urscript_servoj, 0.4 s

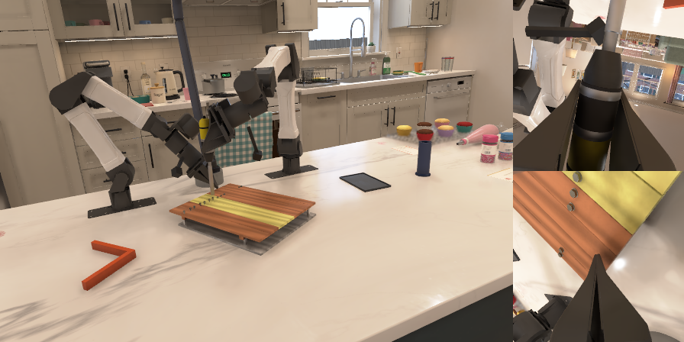R joints 79 -24 153 11 100 -79, 184 -34 53, 29 59 -76, -32 -69 -66, 0. L joints 44 4 104 28 32 -42, 258 -69 190, -33 -87 -38, 94 -35 0, 32. Camera 1169 -317 412, -88 38 -30, 41 91 -7
servoj([1.3795, -0.4216, 2.6737, 0.1912, 1.7398, -1.3874]) # right
rq_move(255) # right
servoj([0.7652, 0.0771, 1.8124, 0.4877, 0.5535, -0.7283]) # left
rq_move(147) # left

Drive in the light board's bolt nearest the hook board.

servoj([0.7661, 0.0783, 1.8179, 0.4822, 0.5535, -0.7279]) # left
rq_move(181) # left
